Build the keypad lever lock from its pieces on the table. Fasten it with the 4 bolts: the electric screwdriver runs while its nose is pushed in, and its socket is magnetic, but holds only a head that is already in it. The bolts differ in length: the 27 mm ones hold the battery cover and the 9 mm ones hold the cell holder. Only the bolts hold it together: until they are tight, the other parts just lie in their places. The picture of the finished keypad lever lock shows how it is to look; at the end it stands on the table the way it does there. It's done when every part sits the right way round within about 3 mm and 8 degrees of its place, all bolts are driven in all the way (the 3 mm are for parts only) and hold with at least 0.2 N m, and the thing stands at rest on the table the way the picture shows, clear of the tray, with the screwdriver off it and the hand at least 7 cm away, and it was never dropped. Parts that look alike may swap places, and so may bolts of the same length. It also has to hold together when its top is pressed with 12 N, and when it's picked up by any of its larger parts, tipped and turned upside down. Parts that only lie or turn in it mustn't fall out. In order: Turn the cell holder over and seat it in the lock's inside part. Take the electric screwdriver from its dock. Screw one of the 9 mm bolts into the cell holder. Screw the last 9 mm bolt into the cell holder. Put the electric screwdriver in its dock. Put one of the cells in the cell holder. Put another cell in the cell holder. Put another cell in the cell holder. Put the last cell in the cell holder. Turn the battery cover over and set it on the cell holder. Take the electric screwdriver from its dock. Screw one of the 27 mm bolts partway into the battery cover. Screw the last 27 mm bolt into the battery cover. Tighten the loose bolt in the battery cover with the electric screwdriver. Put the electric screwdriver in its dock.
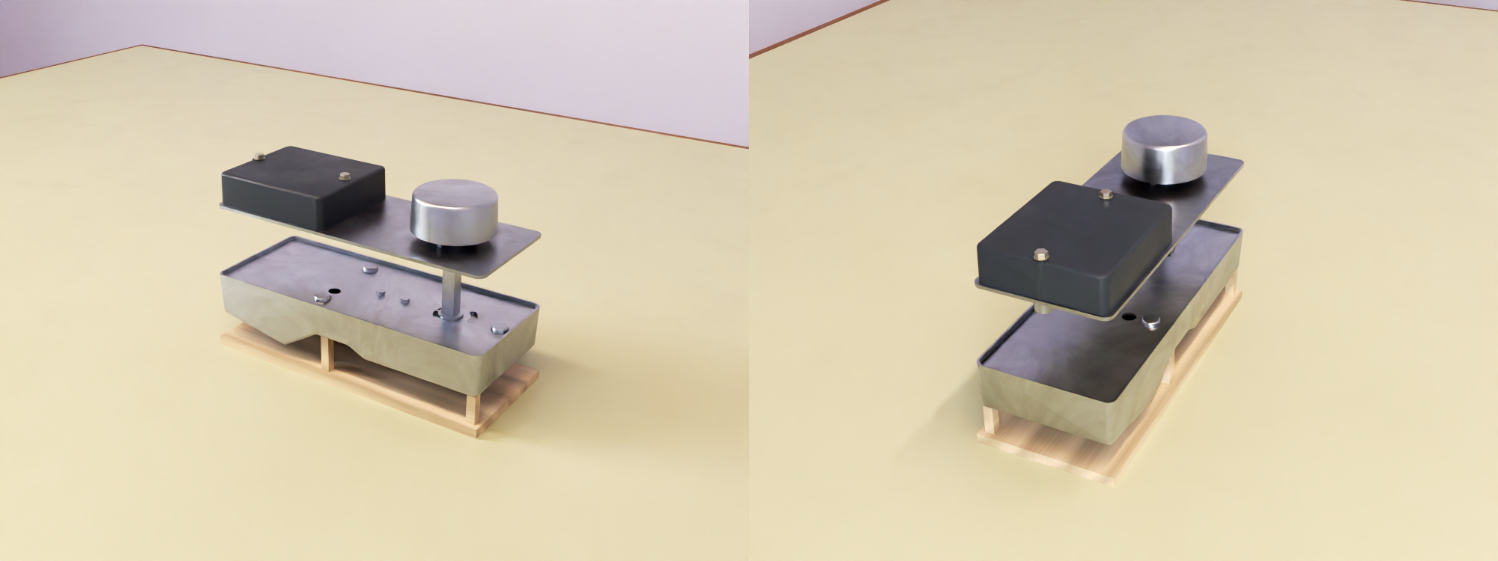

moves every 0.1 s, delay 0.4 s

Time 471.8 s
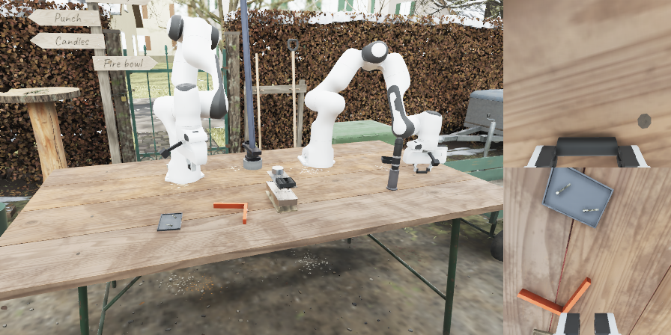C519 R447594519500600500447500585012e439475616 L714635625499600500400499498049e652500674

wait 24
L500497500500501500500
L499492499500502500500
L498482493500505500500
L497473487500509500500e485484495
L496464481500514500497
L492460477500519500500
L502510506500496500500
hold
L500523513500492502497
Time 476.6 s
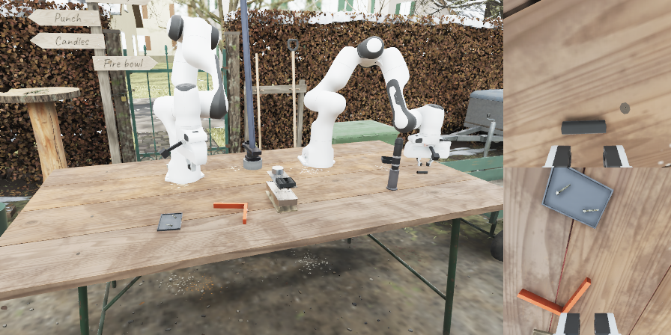C519 R447594519500600500447500585012e439475616 L713626621499600500400499508026e647496674

L500500500500500500497
hold
L500500500500500500497
hold
L500500500500500500497
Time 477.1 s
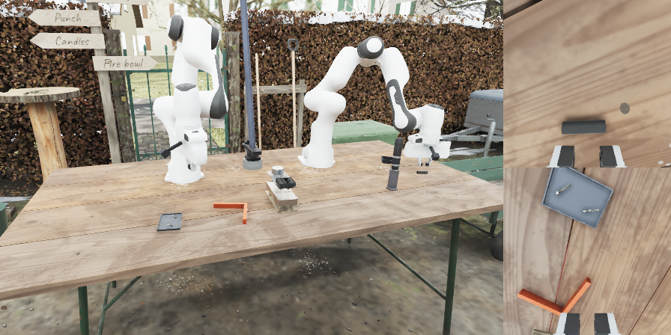C519 R447594519500600500447500585012e439475616 L713626621499600500400499508017e647496674

hold
L500500500500500500497
hold
L500500500500500500497
hold
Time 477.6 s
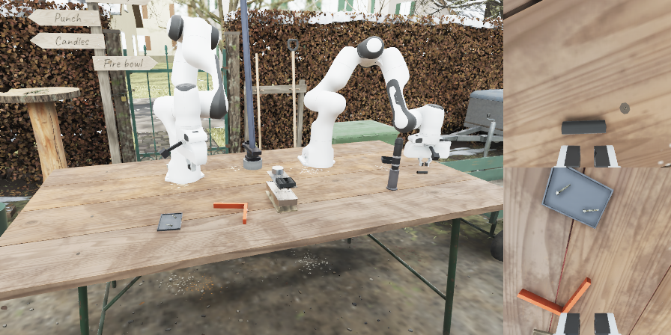C519 R447594519500600500447500585012e439475616 L713626621499600500400499508011e647496674

hold
hold
hold
hold
hold
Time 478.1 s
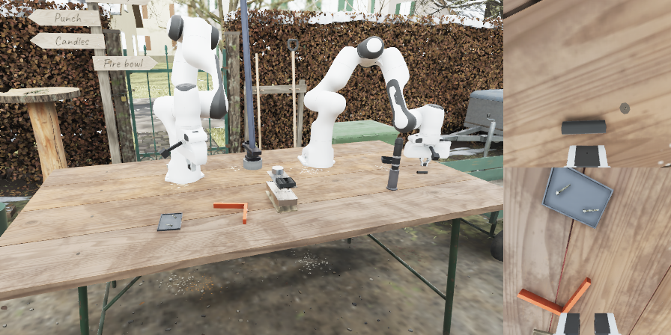C519 R447594519500600500447500585012e439475616 L713626621499600500400499508000e647496674

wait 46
L500500500500500500540
L500501501500500500540
L500502501500499500540
L501503502500499500540
L501504503500499500537
L501506505500498500500
L501508505500497500500e504503498
L501508506
L501506505500498500500
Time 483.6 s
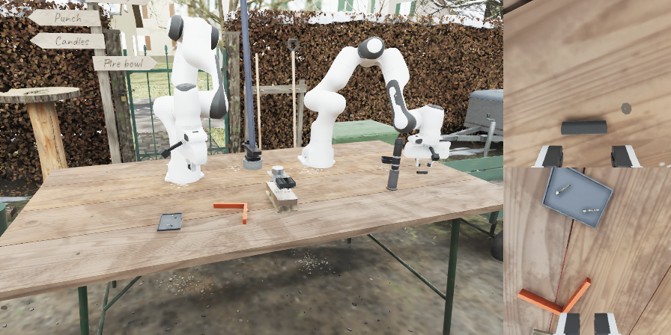C519 R447594519500600500447500585012e439475616 L713627622499600500400499507054e648496674

L501504504
L501503502
L500502502
hold
hold
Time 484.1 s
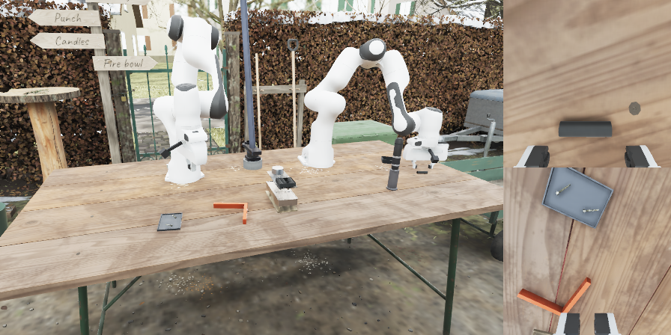C519 R447594519500600500447500585012e439475616 L713631625499600500400499503062e650498674

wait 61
L500501499502500500500
L501502498505500500500
L501504497510500500500
L500505498514500500500e506504485
L499505496514500500500e508506489
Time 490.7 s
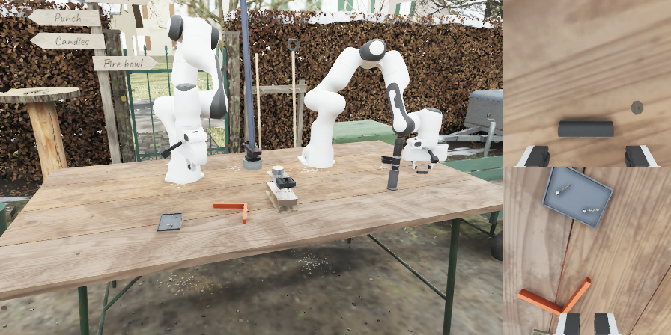C519 R447594519500600500447500585012e439475616 L713631625499600500400499503062e650498674

L500506498513500499500e508508493
R500500500 L501505498510500499500e508508496
L500504499506500500500
Le503504502
L500501499
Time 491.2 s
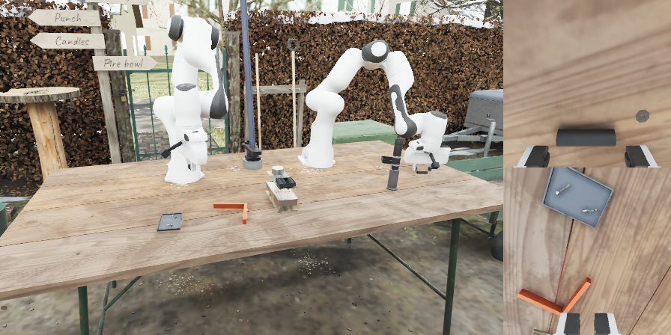C519 R447594519500600500447500585012e439475616 L714634624499598520400499502062e653501668

hold
L500500500500500500497
hold
hold
hold
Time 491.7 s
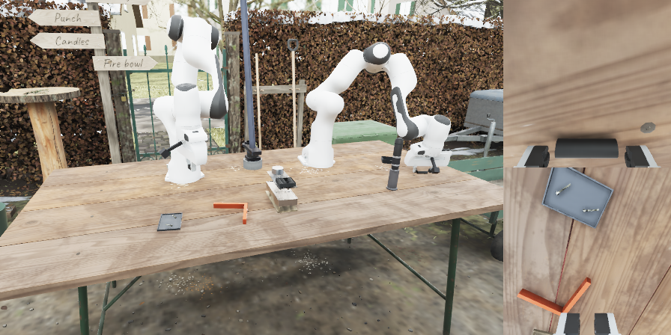C519 R447594519500600500447500585012e439475616 L714635624500596527400499502062e655503668

L500500500500500500497
hold
L500500500500500500497
hold
L500500500500500500497
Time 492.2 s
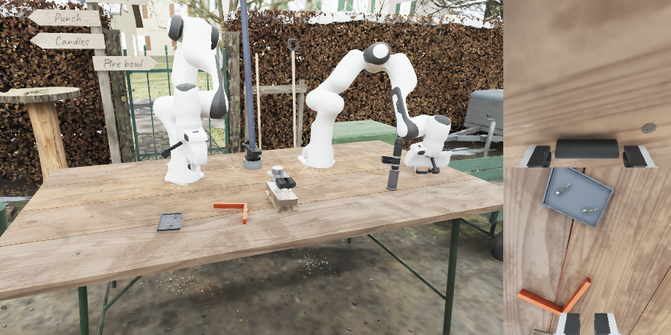C519 R447594519500600500447500585012e439475616 L714635624500596527400499502056e655503668

hold
L500500500500500500497
hold
hold
hold
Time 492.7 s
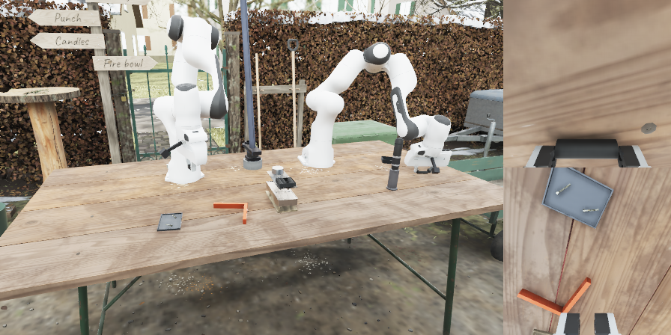C519 R447594519500600500447500585012e439475616 L714635624500596527400499502050e655503668

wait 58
L500500500500500500508
hold
hold
hold
hold
L500499500
hold
hold
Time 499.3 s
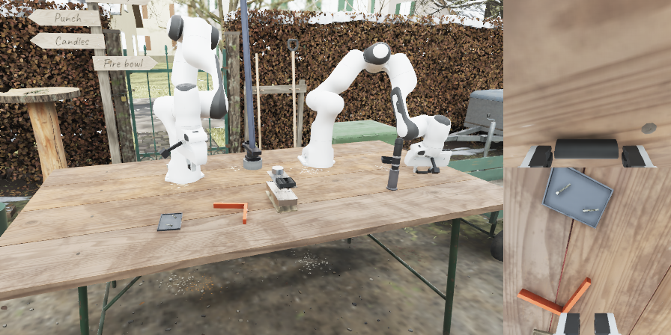C519 R447594519500600500447500585012e439475616 L714635624500596527400499502057e655503668

hold
L500500499
hold
hold
hold
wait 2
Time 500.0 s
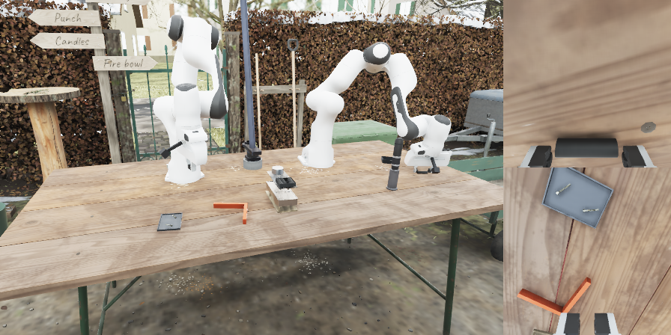C519 R447594519500600500447500585012e439475616 L714635624500596527400499502057e655503668

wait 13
L500501500
hold
L500500500
hold
hold
hold
hold
hold
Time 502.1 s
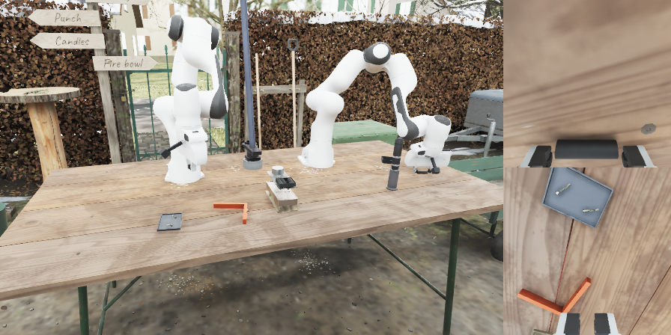C519 R447594519500600500447500585012e439475616 L714635624500596527400499502057e655503668

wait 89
L500499500
hold
L501499500
hold
hold
hold
hold
hold
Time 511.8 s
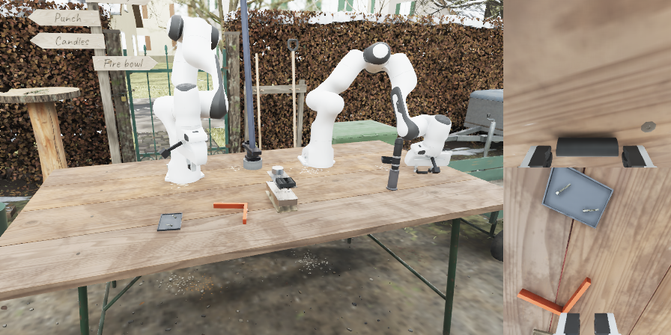C519 R447594519500600500447500585012e439475616 L714635624500596527400499502057e655502668

hold
hold
L500500500500500500497
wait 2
L500500500500500500497
hold
L500500500500500500497
hold
L500500500500500500497
hold
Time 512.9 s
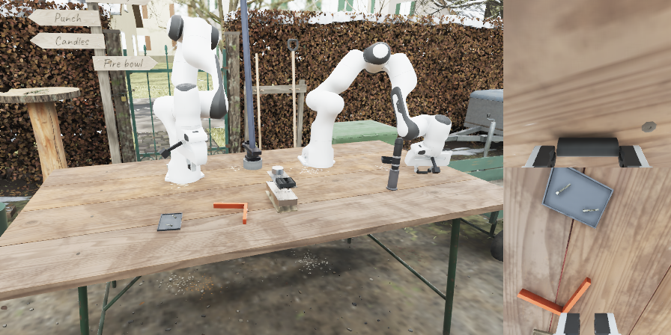C519 R447594519500600500447500585012e439475616 L714635624500596527400499502051e655503668

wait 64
L499497499500501500500
L499492498
L499483493499504501500
L498475489499508502500
L495466482499514504500
L492461477499518505500e480480494
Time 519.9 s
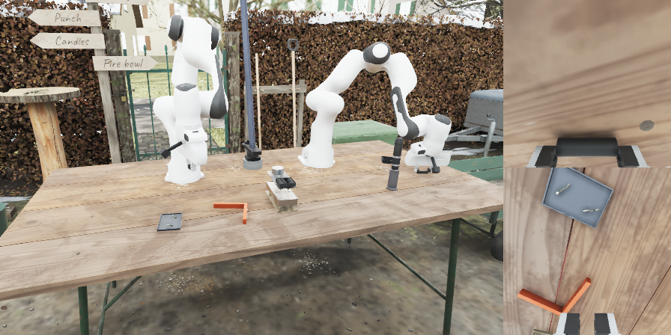C519 R447594519500600500447500585012e439475616 L714634623500596527400499503049e655502668

L490458471499523506500
L488458468499526507500
L484460465499527508500
L480461463498528508500
L477463464498529507500e480485492
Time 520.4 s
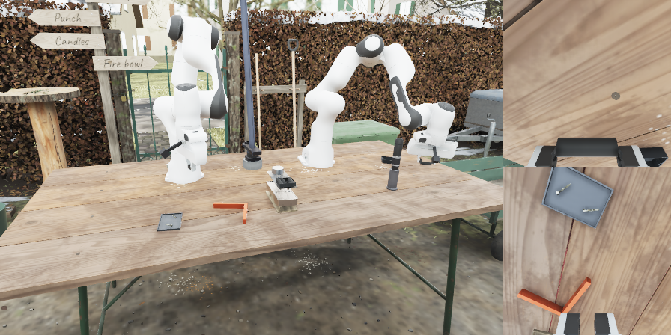C519 R447594519500600500447500585012e439475616 L711618615500597526404493526049e647495667

L474465467499529507500
L471467467499529507500
L468470467498528507500
L465472466498528507500
L463474465498529507500
